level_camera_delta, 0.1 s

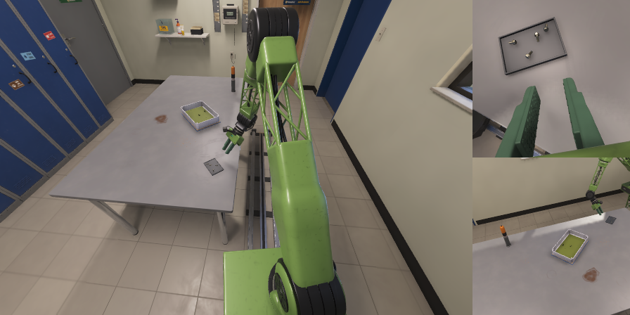R -69 688 713, -54 78 -32, -50 1 87, 30. Base. Head -4 46. Camera 745, 0 72 70, 100 0 0

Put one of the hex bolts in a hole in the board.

R493502487496517509500 B500500500
